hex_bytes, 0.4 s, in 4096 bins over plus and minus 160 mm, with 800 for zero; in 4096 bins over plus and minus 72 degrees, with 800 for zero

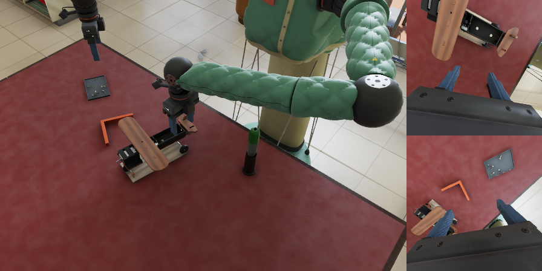R -383 749 1096, 0 100 0, -16 0 99, 99. L -66 831 798, 0 100 0, 69 0 73, 64. Camera 1057, 0 74 67, 100 0 0

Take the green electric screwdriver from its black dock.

7FC7FD7FE80080080019F511A4C7088067F7767768
